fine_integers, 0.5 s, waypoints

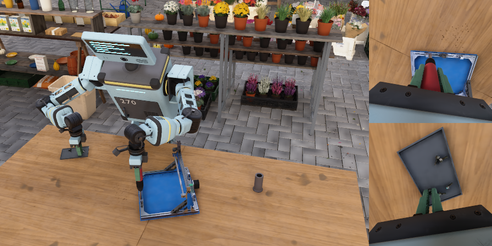R 384 -238 20, -1 0 -100, -97 -24 1, 8. L 642 227 171, 5 0 -100, -96 -26 -5, 31. Base. Camera 1747 778 1190, -81 -25 -53, -28 96 -2
38385,-23840,1953,24694,-19266,-74,804,64226,22719,17063,-24661,18918,-542,3118,0,0,0

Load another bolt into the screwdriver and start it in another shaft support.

38474,-25299,1950,24690,-19263,-84,2204,64226,22707,16602,-24704,18959,-530,0,1,-2,0
